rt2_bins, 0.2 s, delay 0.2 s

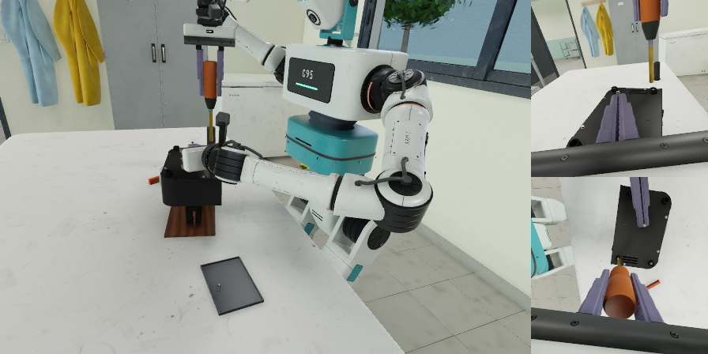R 375 -136 1106, 0 0 -100, 94 -34 0, 36. L 455 -44 976, 0 -98 -21, -100 0 0, 2. Base. Camera 676 717 1257, -46 -79 -41, -88 48 6

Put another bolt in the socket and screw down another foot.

0 144 143 145 128 127 61 254 128 128 128 128 128 128 254 128 128 128
